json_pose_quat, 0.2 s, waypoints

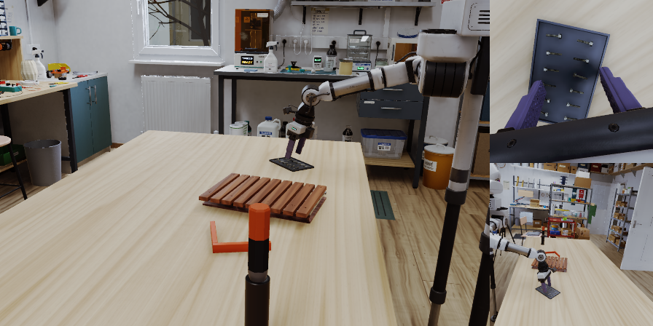R 612 -425 42, 23 -11 -97, -43 -90 -1, 69. Base. Camera 547 1205 494, 14 -95 -29, -99 -15 1
{"arm": {"position": [0.612, -0.425, 0.042], "rotation": [0.025, 0.967, -0.221, 0.127], "gripper": 0.069}, "base": [0.000, 0.000, 0.000]}

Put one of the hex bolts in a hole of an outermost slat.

{"arm": {"position": [0.611, -0.431, 0.041], "rotation": [0.021, 0.974, -0.149, 0.171], "gripper": 0.029}}
